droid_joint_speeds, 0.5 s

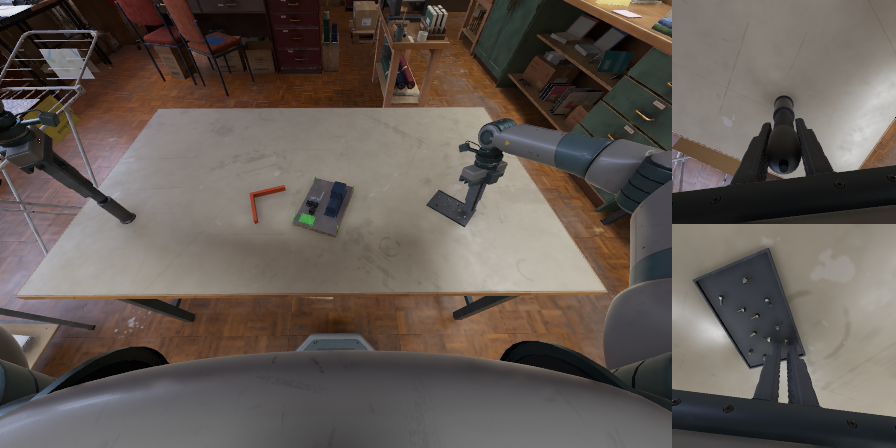R joints 78 50 -98 73 -92 87 3, 603 -476 23, -26 -10 -96, 36 -93 0, 10. L joints 75 67 -71 56 -98 91 -69, 582 731 159, 0 0 -100, -83 -56 0, 34. Torso joints 700. Base. Head -1 56. Camera 126 0 652, 55 -1 -84, -1 -100 0

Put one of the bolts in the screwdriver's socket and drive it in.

[-0.02, -0.01, 0.00, -0.01, 0.00, -0.01, 0.00, 0.93, 0.00, 0.00, 0.00, 0.00, 0.00, 0.00, 0.00, 0.81, 0.000, 0.000, 0.000, 0.000, 0.00, 0.00]
